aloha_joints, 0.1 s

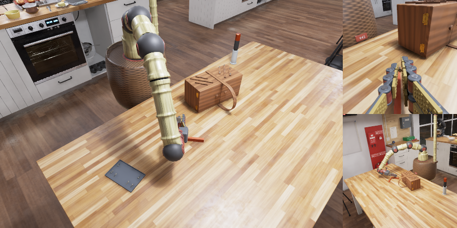R joints 26 69 19 54 25 108 15, 520 -114 821, -60 75 -29, 78 63 1, 6. Torso joints 225. Base. Camera 1090 -685 1587, -55 49 -67, 68 73 -2
[0.456, 1.200, 0.332, 0.939, 0.441, 1.879, 0.269, 0.04, 0.225, 0.000, 0.000, 0.000]

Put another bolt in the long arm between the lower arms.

[0.435, 1.063, 0.374, 1.042, 0.436, 1.786, 0.244, 0.00, 0.225, 0.000, 0.000, 0.000]
